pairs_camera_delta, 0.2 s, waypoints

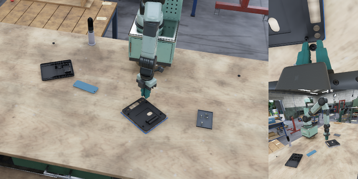R 58 26 1694, -3 72 69, -71 -50 49, 15. Camera 1249, 3 -72 -69

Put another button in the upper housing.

position x=-11 y=+11 z=+13 rotation rx=-0.4 ry=+1.6 rz=+2.0 grip=-3
